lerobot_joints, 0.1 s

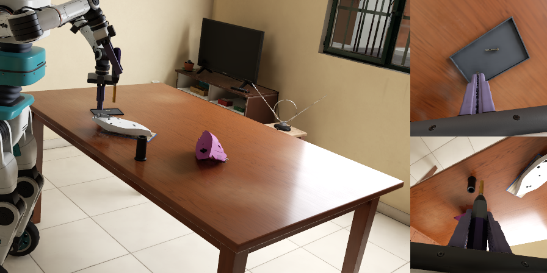R joints 101 55 -81 121 -97 85 -120, 483 -192 344, 44 11 -89, -13 99 6, 29. L joints 82 75 -117 118 -106 56 139, 331 328 35, 1 -11 -99, 100 4 0, 2. Torso joints 404. Base. Camera 732 -1980 726, 5 95 -32, 99 -2 12
{"right_j1.pos": 100.7, "right_j2.pos": 55.2, "right_j3.pos": -80.9, "right_j4.pos": 120.7, "right_j5.pos": -97.0, "right_j6.pos": 85.5, "right_j7.pos": -120.2, "right_grip.pos": 23, "left_j1.pos": 81.5, "left_j2.pos": 75.3, "left_j3.pos": -116.8, "left_j4.pos": 117.9, "left_j5.pos": -105.7, "left_j6.pos": 55.8, "left_j7.pos": 138.7, "left_grip.pos": 1, "t1.pos": 403.7, "forward.pos": 0.0, "left.pos": 0.0, "turn_left.pos": 0.0}

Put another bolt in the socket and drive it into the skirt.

{"right_j1.pos": 99.6, "right_j2.pos": 54.0, "right_j3.pos": -80.6, "right_j4.pos": 122.9, "right_j5.pos": -95.0, "right_j6.pos": 80.0, "right_j7.pos": -121.6, "right_grip.pos": 15, "left_j1.pos": 83.8, "left_j2.pos": 75.2, "left_j3.pos": -115.4, "left_j4.pos": 117.4, "left_j5.pos": -101.2, "left_j6.pos": 58.6, "left_j7.pos": 125.9, "left_grip.pos": 0, "t1.pos": 404.7, "forward.pos": 0.0, "left.pos": 0.1, "turn_left.pos": 0.0}
